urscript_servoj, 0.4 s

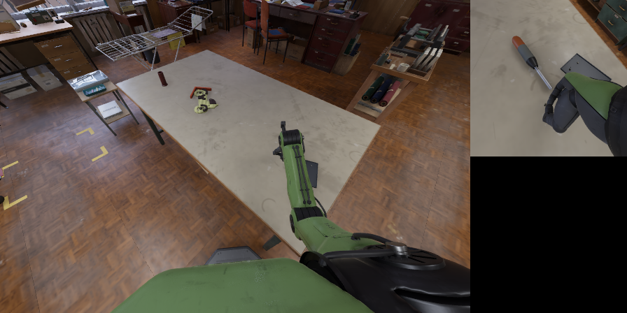R joints 22 11 88 -95 98, 576 -255 811, 34 43 -84, -1 -89 -45, 0, tips 18 41 106, 19 53 107, 7 45 64, -10 43 57. Torso joints 702. Base. Head -5 54. Camera 123 -7 1448, 59 -5 -81, -9 -100 0
servoj([0.3803, 0.1956, 1.5439, -1.6500, 1.7110])
rq_move(255)
set_thumb([0.018, 0.041, 0.106])
set_index([0.019, 0.053, 0.107])
set_middle([0.007, 0.045, 0.064])
set_ring([-0.010, 0.043, 0.057])
set_torso([0.702])
set_base([0.000, 0.000, 0.0000])
set_head([-0.0861, 0.9407])

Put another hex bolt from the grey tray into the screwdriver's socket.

servoj([0.4074, 0.2071, 1.4788, -1.7200, 1.9763])
set_thumb([0.019, 0.043, 0.104])
set_index([0.020, 0.050, 0.105])
set_middle([0.007, 0.045, 0.063])
set_base([0.000, 0.000, 0.0005])
